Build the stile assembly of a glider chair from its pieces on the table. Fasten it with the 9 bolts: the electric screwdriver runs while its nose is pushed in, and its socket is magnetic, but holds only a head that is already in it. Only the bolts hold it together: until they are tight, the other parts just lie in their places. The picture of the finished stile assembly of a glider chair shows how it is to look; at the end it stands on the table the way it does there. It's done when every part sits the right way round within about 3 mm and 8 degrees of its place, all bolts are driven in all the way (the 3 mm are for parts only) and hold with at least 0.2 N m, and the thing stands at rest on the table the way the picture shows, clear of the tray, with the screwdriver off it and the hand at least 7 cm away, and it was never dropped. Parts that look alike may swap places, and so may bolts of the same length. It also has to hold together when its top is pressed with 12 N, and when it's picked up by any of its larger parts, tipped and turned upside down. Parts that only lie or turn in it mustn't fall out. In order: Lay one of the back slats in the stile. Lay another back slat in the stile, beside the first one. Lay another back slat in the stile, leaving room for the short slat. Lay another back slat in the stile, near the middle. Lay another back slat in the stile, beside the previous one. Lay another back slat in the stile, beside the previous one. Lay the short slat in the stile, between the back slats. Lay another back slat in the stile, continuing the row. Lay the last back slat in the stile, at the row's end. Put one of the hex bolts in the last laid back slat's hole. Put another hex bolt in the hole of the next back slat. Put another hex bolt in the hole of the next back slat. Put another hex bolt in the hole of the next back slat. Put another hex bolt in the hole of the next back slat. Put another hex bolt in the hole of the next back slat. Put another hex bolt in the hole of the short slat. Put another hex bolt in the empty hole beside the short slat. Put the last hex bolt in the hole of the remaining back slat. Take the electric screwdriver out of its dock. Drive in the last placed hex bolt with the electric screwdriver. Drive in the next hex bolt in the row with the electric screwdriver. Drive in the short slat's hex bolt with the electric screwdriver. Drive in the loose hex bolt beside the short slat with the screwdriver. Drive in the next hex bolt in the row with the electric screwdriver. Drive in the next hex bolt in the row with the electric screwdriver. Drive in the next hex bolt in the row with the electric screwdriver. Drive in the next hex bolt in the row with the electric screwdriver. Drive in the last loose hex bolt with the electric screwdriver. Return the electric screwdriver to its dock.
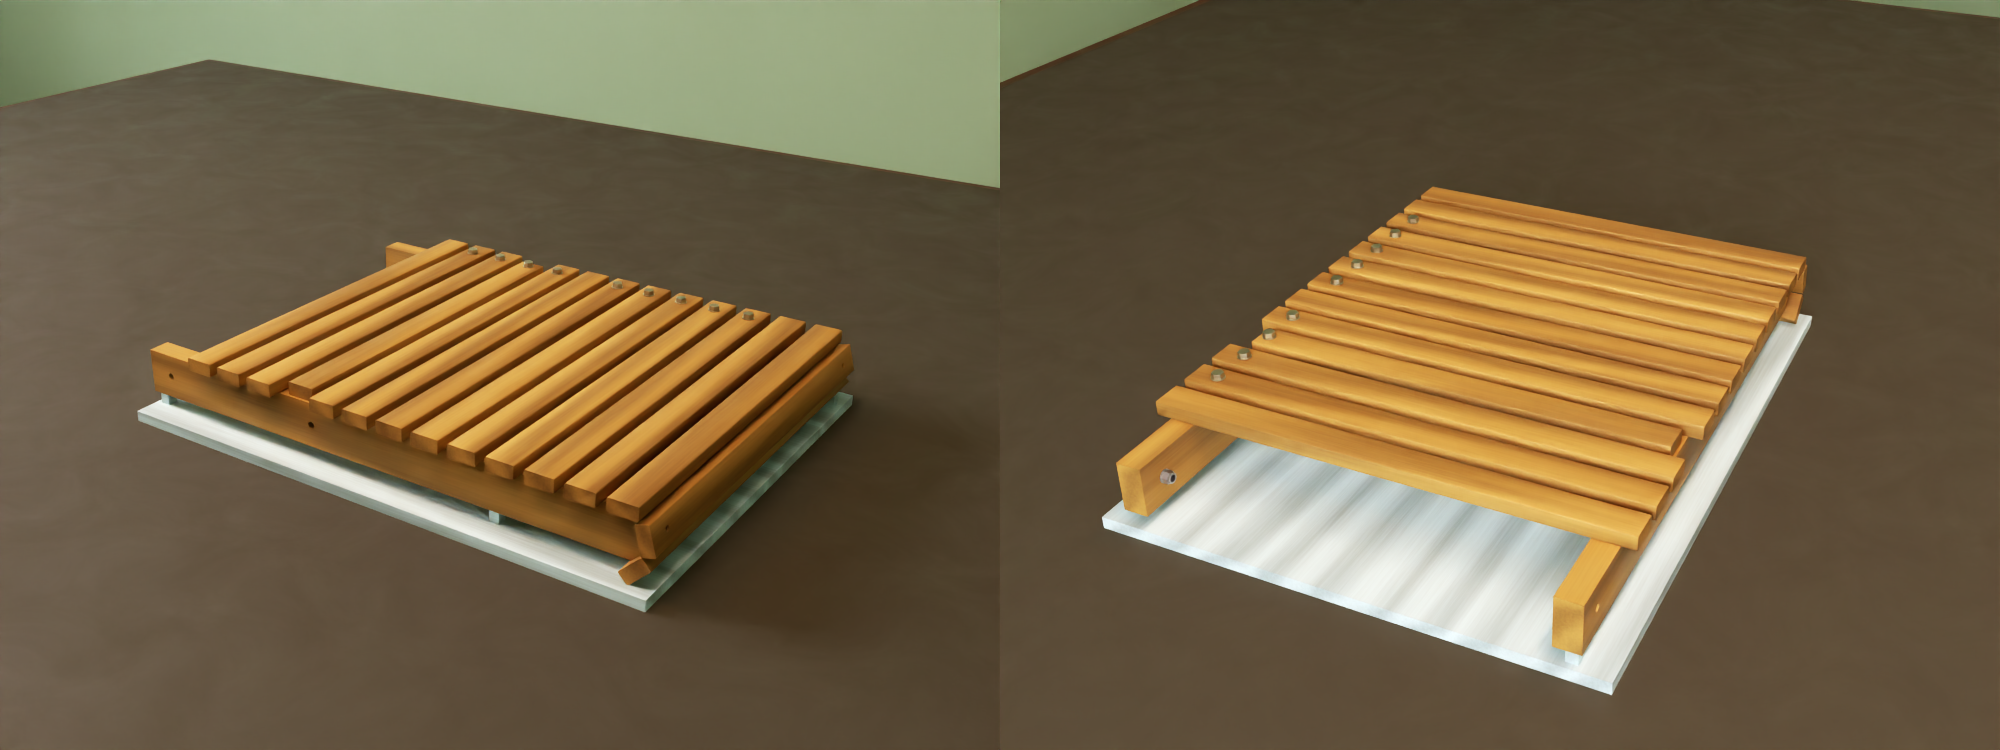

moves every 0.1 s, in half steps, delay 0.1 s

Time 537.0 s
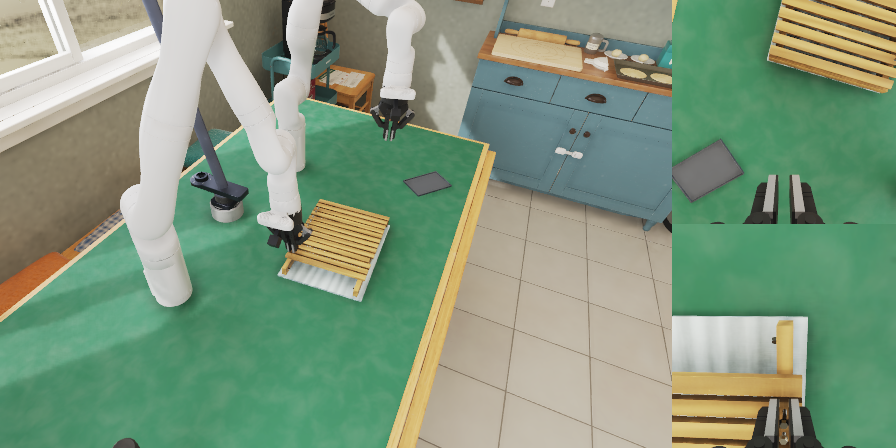C542 R479709447508599507406505534006e441558439 L547661518500600501400500506008e488551560

R501508502
R500508500500500500505
hold
hold
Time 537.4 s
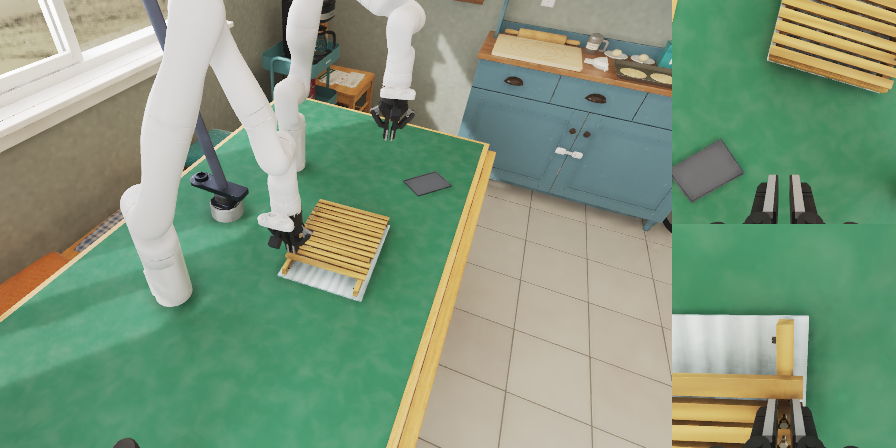C542 R480711447508599507406505534012e442559439 L547661518500600501400500506008e488551560

hold
hold
hold
hold
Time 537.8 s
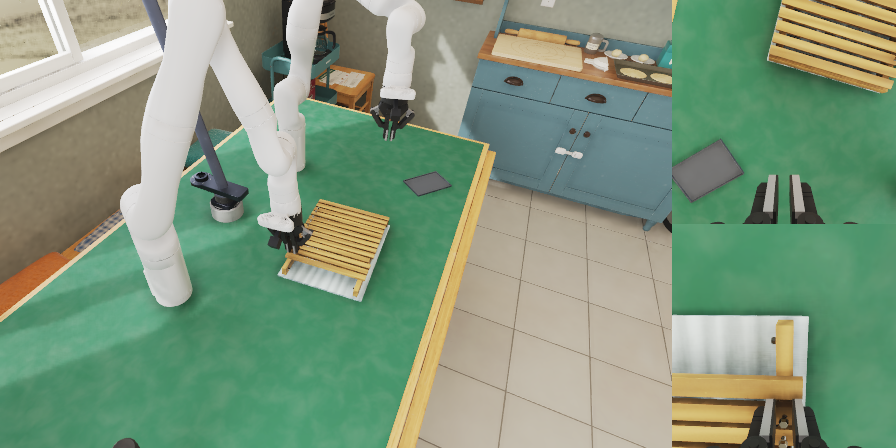C542 R479711447508599507406505534011e443559439 L547661518500600501400500506008e488551560

hold
hold
hold
hold
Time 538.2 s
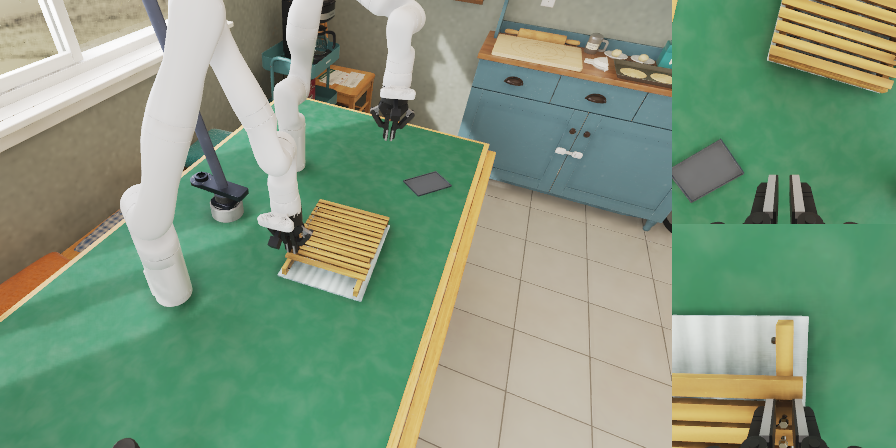C542 R479711447508599507406505534011e443559439 L547661518500600501400500506008e488551560

Re500502511
hold
hold
hold
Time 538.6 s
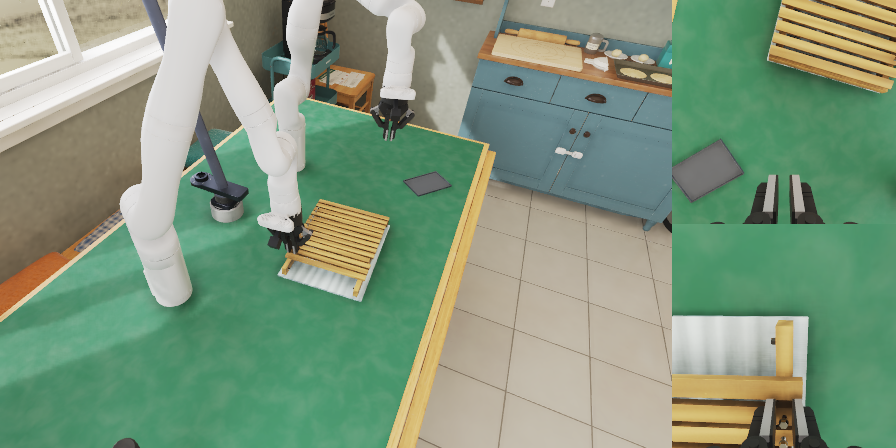C542 R479711447508599507406505534011e442559440 L547661518500600501400500506008e488551560

hold
hold
hold
hold
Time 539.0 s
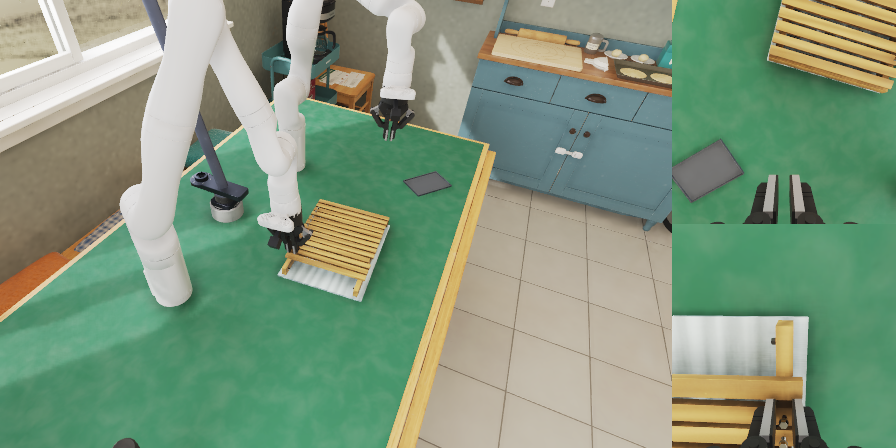C542 R479711447508599507406505534011e442559441 L547661518500600501400500506008e488551560

hold
hold
hold
hold
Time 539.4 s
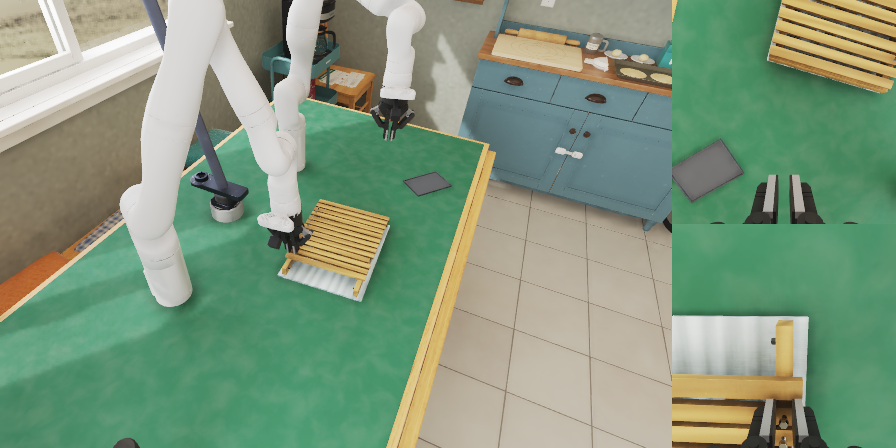C542 R479711447508599507406505534011e442559441 L547661518500600501400500506008e488551560

hold
hold
hold
hold
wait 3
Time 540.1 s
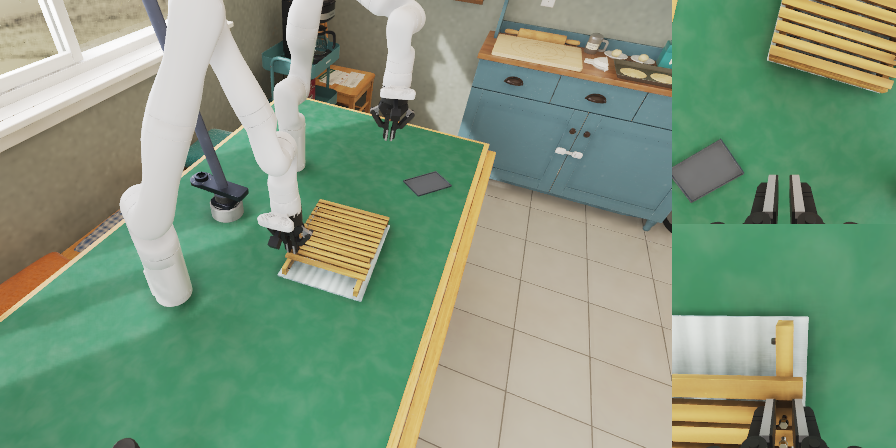C542 R479711447508599507406505534011e442559441 L547661518500600501400500506008e488551560

hold
hold
hold
hold
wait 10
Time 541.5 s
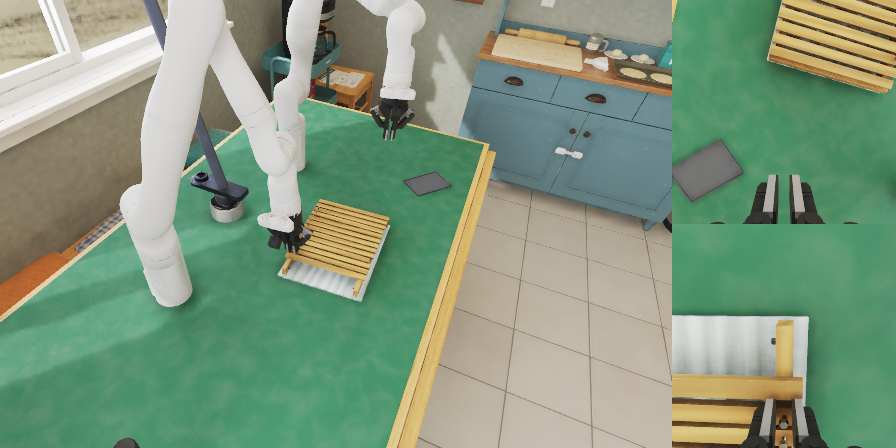C542 R479711447508599507406505534011e442559441 L547661518500600501400500506008e488551560

hold
hold
hold
hold
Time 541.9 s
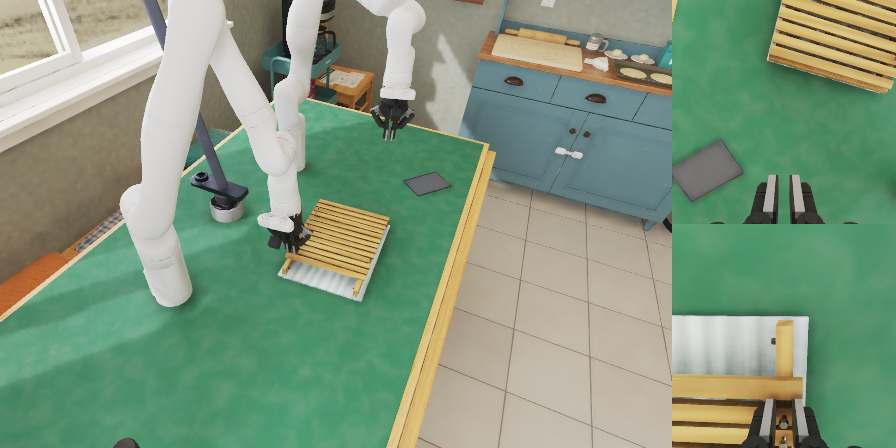C542 R479711447508599507406505534011e442559441 L547661518500600501400500506008e488551560

hold
hold
hold
hold
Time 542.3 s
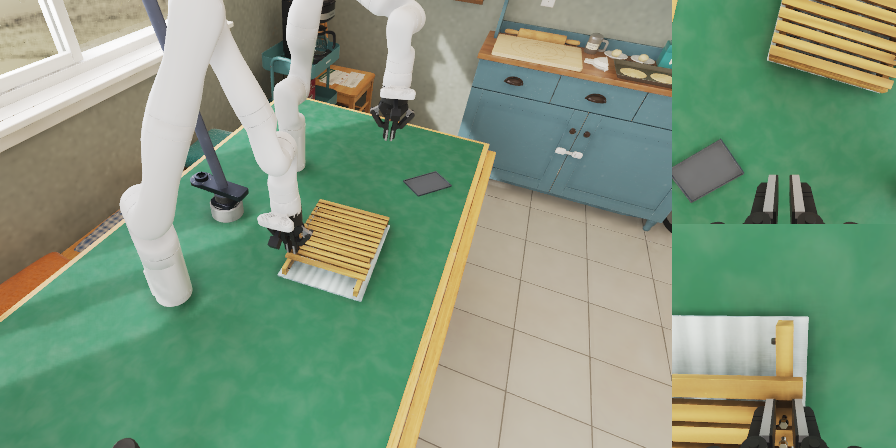C542 R479711447508599507406505534011e442559441 L547661518500600501400500506008e488551560

hold
hold
hold
hold
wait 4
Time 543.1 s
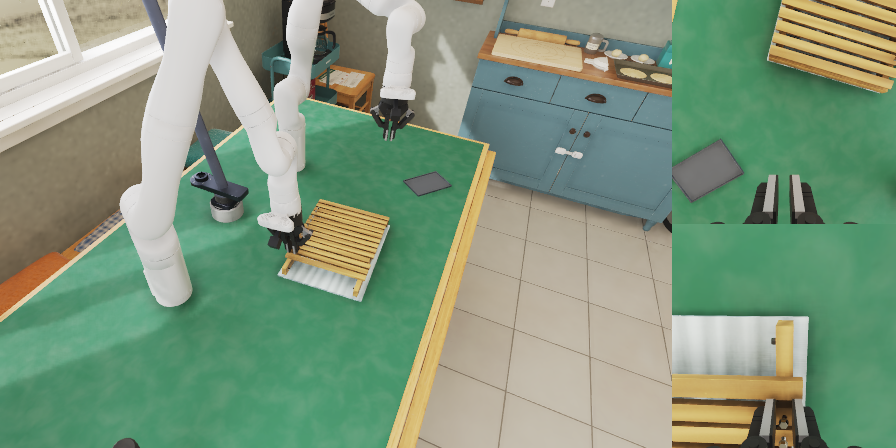C542 R479711447508599507406505534011e442559441 L547661518500600501400500506008e488551560

hold
hold
hold
hold
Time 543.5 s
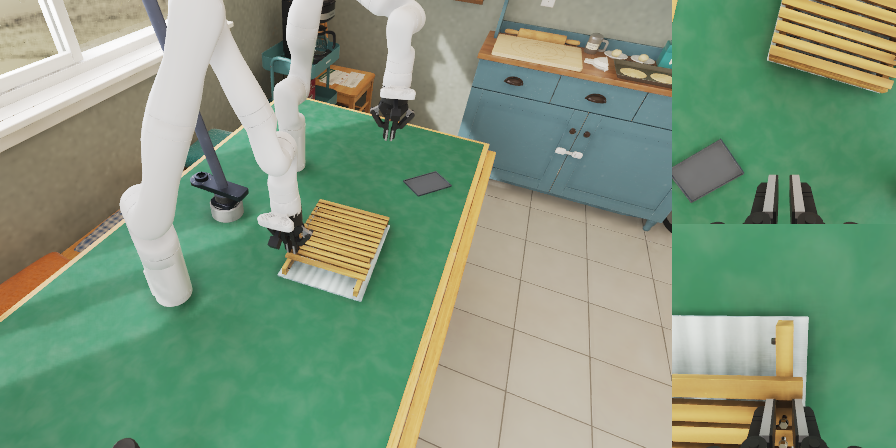C542 R479711447508599507406505534011e442559441 L547661518500600501400500506008e488551560

hold
hold
hold
hold
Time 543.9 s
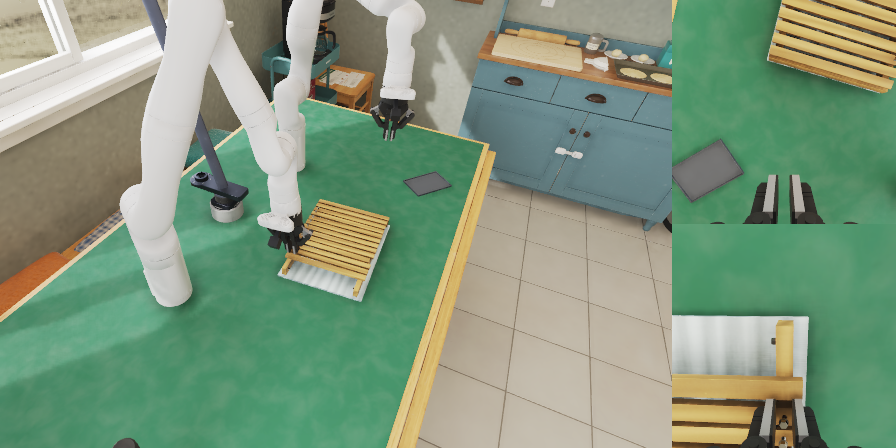C542 R479711447508599507406505534011e442559441 L547661518500600501400500506008e488551560

hold
hold
hold
hold
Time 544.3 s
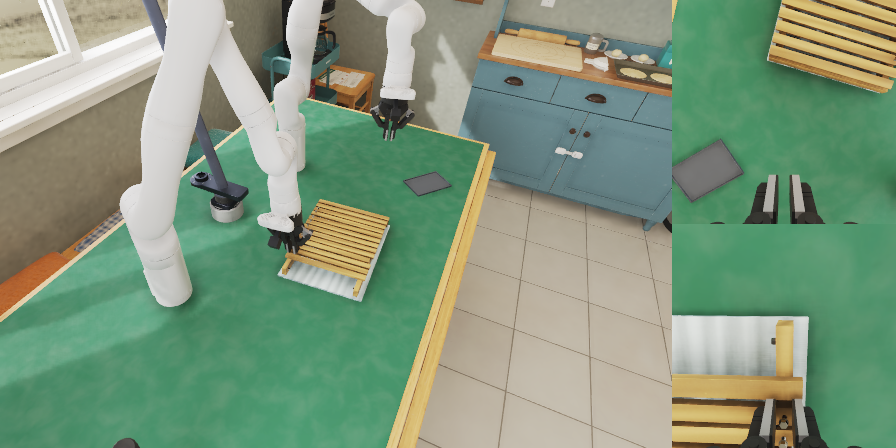C542 R479711447508599507406505534011e442559441 L547661518500600501400500506008e488551560

hold
hold
hold
hold
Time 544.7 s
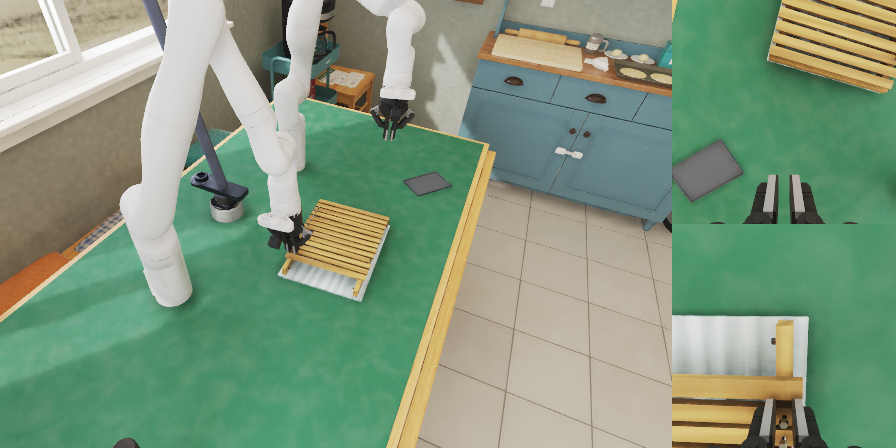C542 R479711447508599507406505534011e442559441 L547661518500600501400500506008e488551560

hold
hold
hold
hold
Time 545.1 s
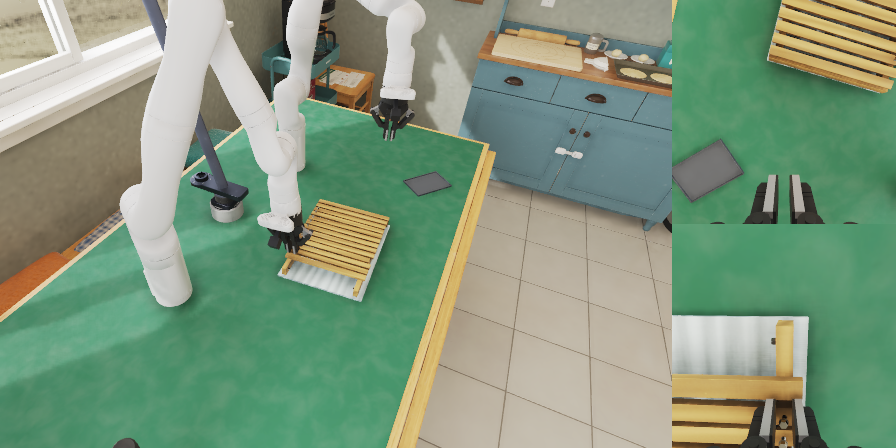C542 R479711447508599507406505534011e442559441 L547661518500600501400500506008e488551560

hold
hold
hold
hold
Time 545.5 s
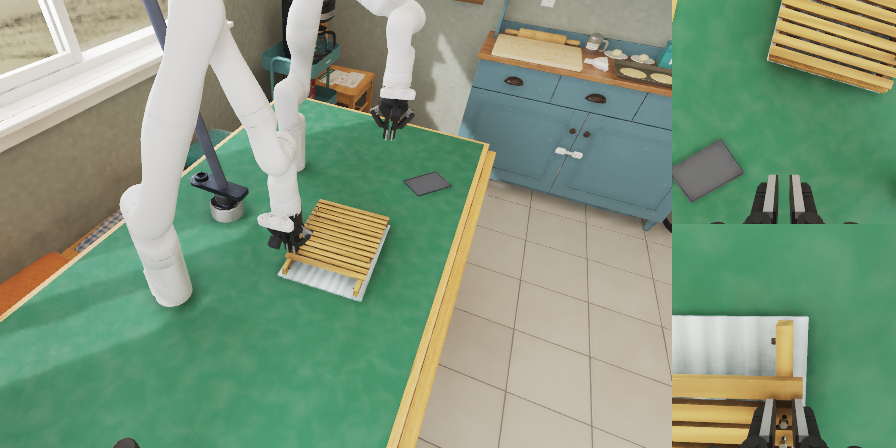C542 R479711447508599507406505534011e442559441 L547661518500600501400500506008e488551560

hold
hold
hold
hold
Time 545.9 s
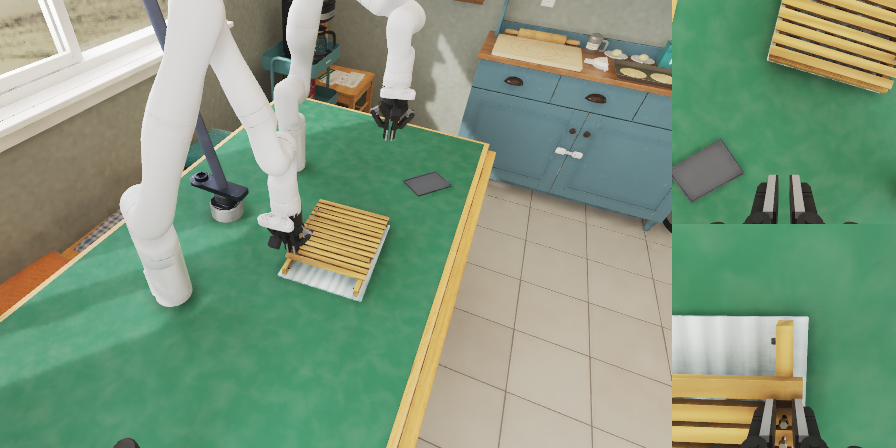C542 R479711447508599507406505534011e442559441 L547661518500600501400500506008e488551560

hold
hold
hold
hold
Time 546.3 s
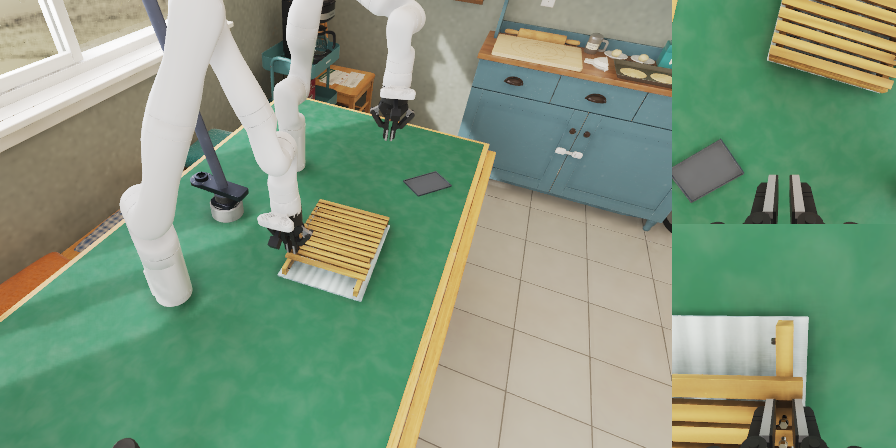C542 R479711447508599507406505534011e442559441 L547661518500600501400500506008e488551560

hold
hold
hold
hold
hold
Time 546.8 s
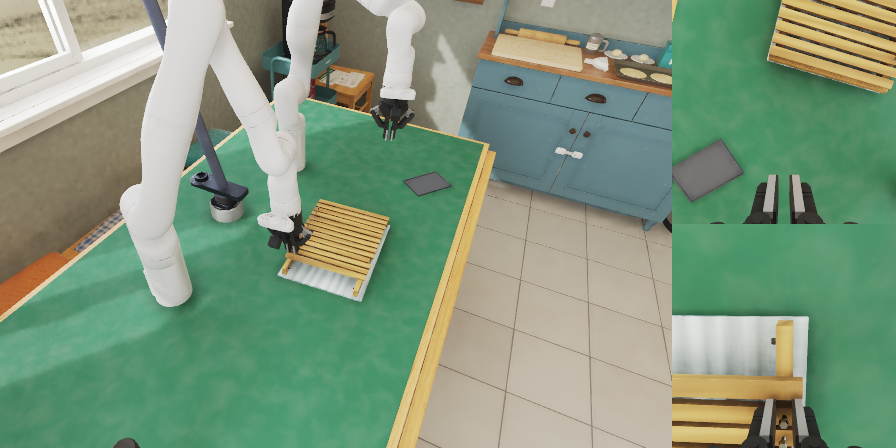C542 R479711447508599507406505534011e442559441 L547661518500600501400500506008e488551560

hold
hold
hold
hold
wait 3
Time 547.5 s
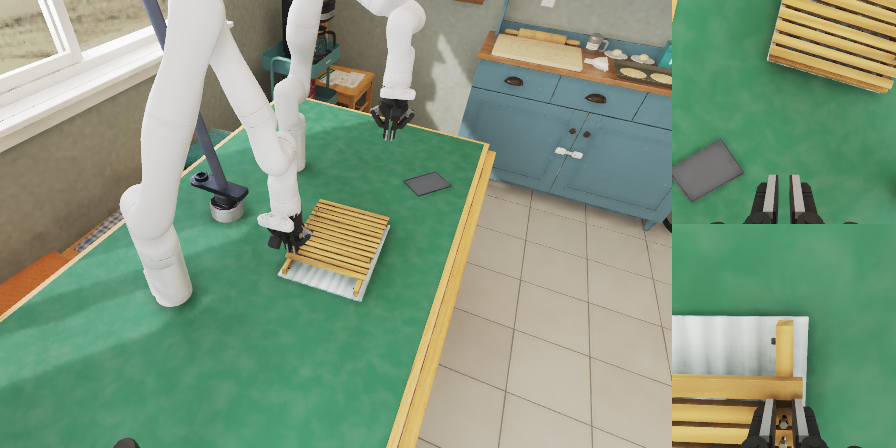C542 R479711447508599507406505534011e442559441 L547661518500600501400500506008e488551560

hold
hold
hold
hold
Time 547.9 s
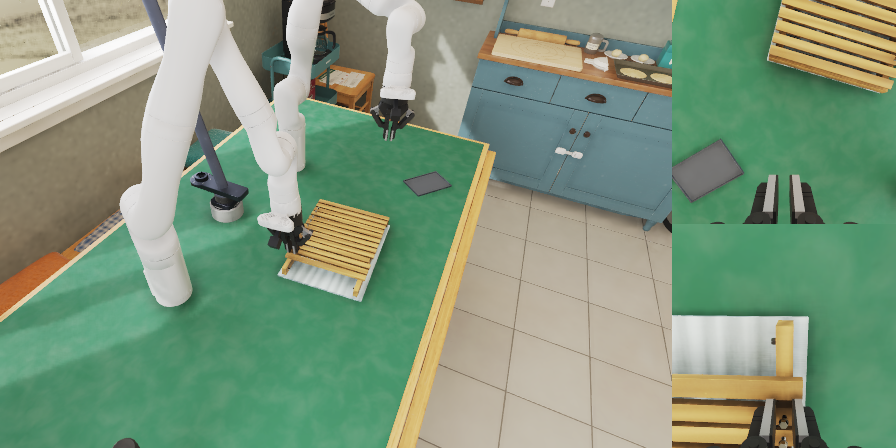C542 R479711447508599507406505534011e442559441 L547661518500600501400500506008e488551560

hold
hold
R500494500
R500482500
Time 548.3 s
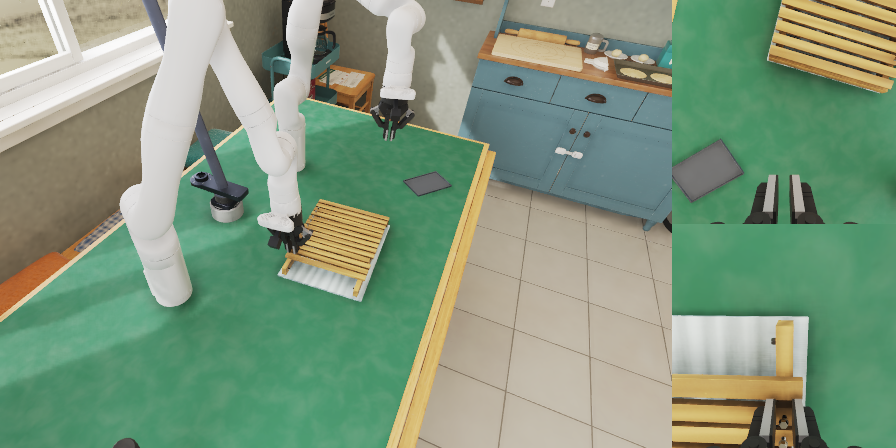C542 R479711447508599507406505534011e442559441 L547661518500600501400500506008e488551560

R500464500
R499452503
R501450502
R500460500
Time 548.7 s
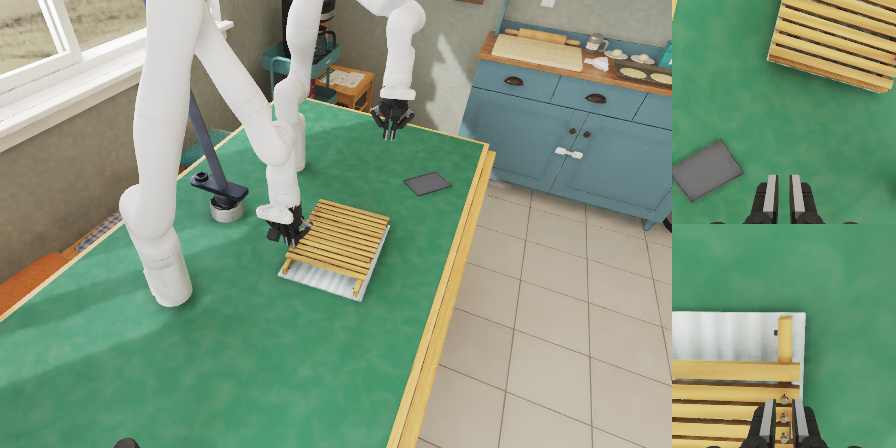C542 R479703447508599507406505534011e435556439 L547661518500600501400500506008e488551560

R497472491498496501505
R490480474498490501500
R485482452498480501500
R478478429498470501500
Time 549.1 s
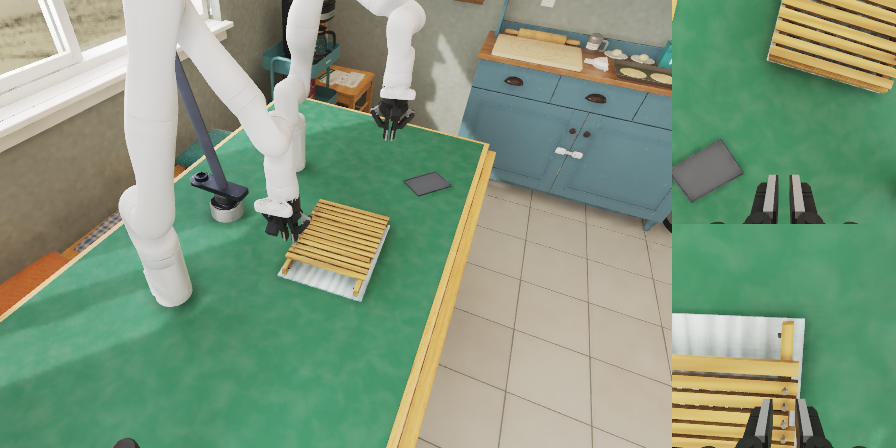C542 R478697443508599507404506529016e428553435 L547661518500600501400500506008e488551560

R474476416496466499504
R472476412496464499500e460488436
R471478415496464499503
R472474417496466499500
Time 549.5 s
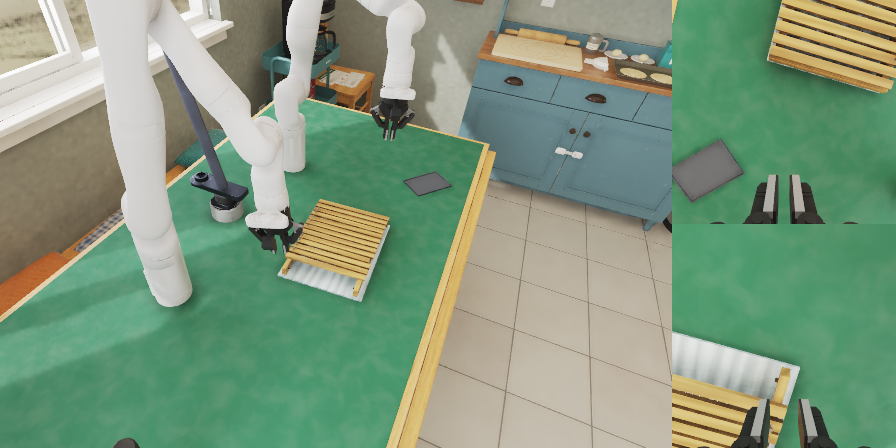C542 R472692427507600506400506504023e421551424 L547661518500600501400500506008e488551560

R474472422496468499503e455494465
R477476432496470501500
R479478431496470499503
R480480433496474499500
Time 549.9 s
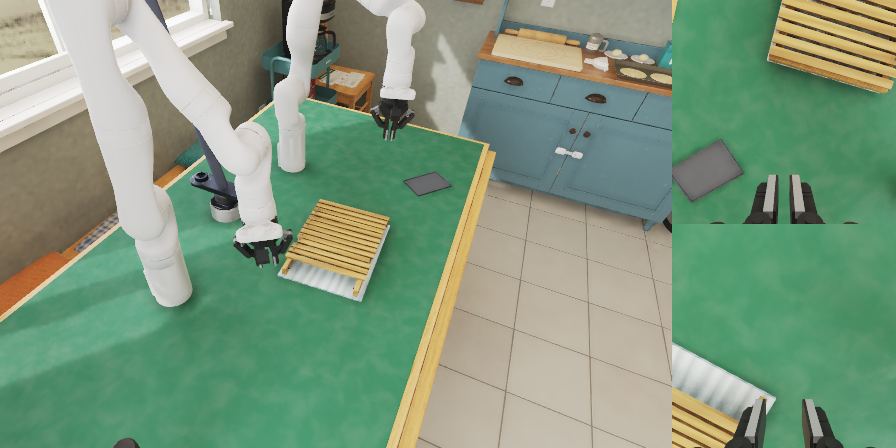C542 R467687411506600506402507481029e411549416 L547661518500600501400500506008e488551560

R479484437496474501503
R482482439496474501500
R480482439496474501500
R481480437498474501500
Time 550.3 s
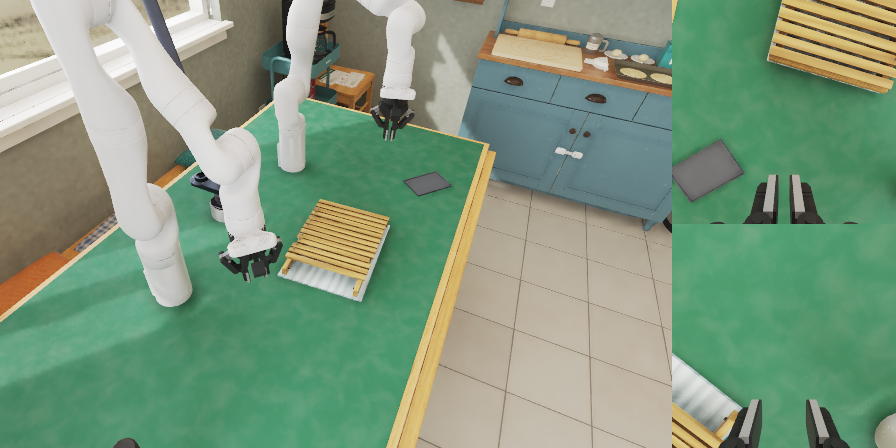C542 R463683398505600505408506462031e406549415 L547661518500600501400500506008e488551560

R479478437498474501500
R477478438496474501505
R479478437496474499500
R480480435498474501500
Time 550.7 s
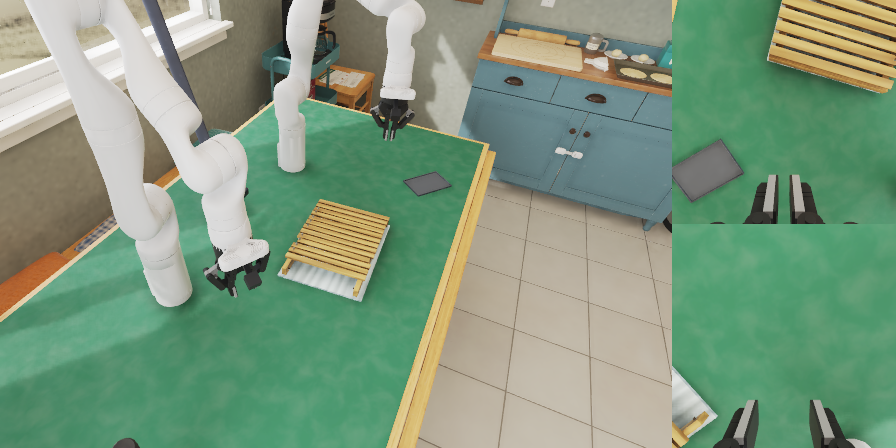C542 R458678384504600504417506445036e404549415 L547661518500600501400500506008e488551560

R480478435498474501500
R477480436498474501505
R479482437496474501500
R479484437496474501500
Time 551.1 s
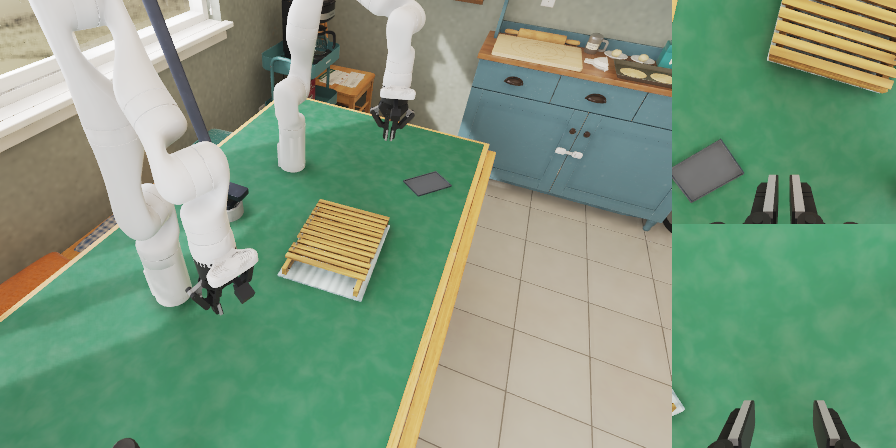C542 R454673370504600503429505430041e405549415 L547661518500600501400500506008e488551560

R478482440498474501500
R477480438498474501505
R480480439498474501500e519502482
R479478437498474501500
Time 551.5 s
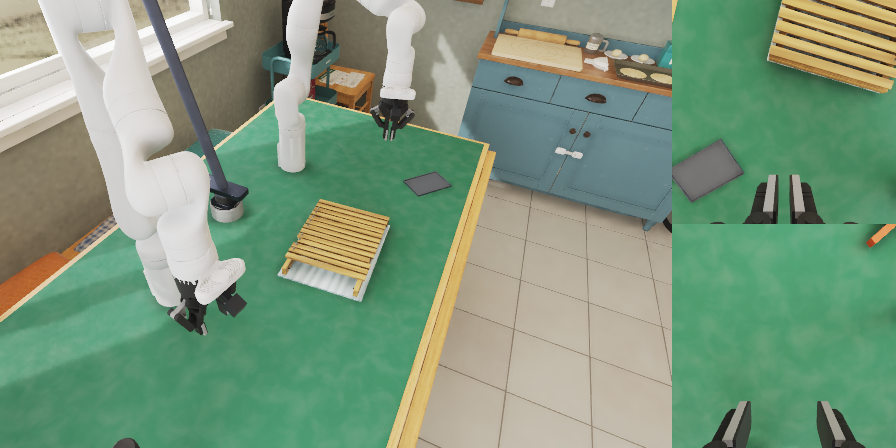C542 R449669357503600502444504417046e409549413 L547661518500600501400500506008e488551560

R478478434498472501500
R477478432498472501505
R479482435499472503500
R479480435499472503503
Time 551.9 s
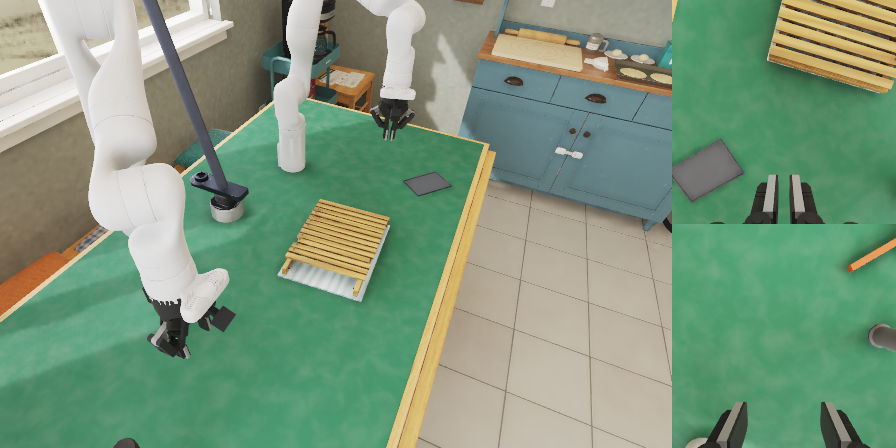C542 R445665344502600502462502408051e414550409 L547661518500600501400500506008e488551560

R478478434498472501500
R475476426498470501503
R475476420498468501500e520510450
R474476418499466503504
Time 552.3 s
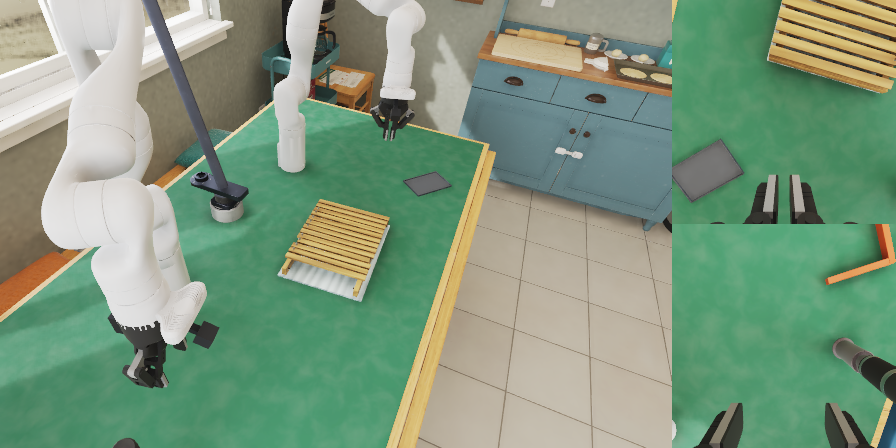C542 R440660329501600501483501401057e420551402 L547661518500600501400500506008e488551560

R471474415498466501500e505514437
R470478413500468500500
R471488415500476500500
R477500425500484500500
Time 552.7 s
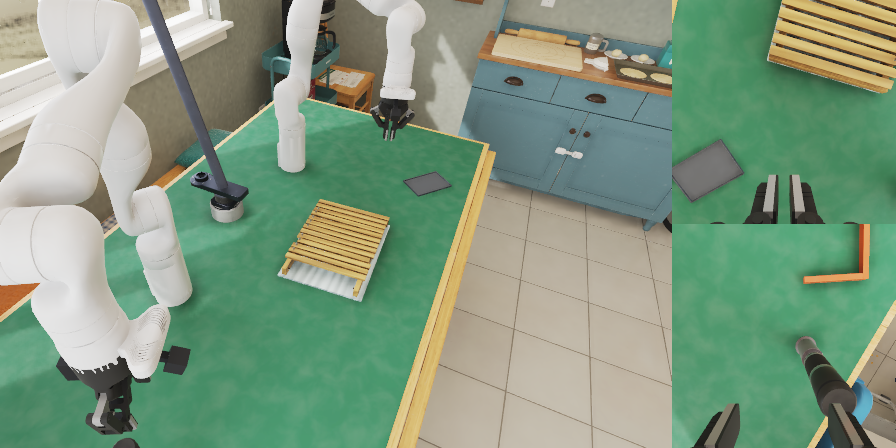C542 R434655311500600500507500400061e422554389 L547661518500600501400500506008e488551560

R481506443
R488508462
R495506481
hold
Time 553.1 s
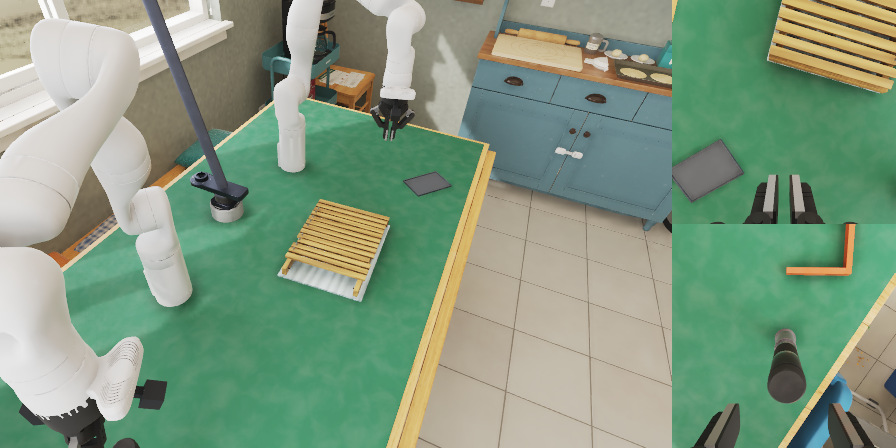C542 R431656300500600501512501401061e424559378 L547661518500600501400500506008e488551560

hold
hold
hold
hold
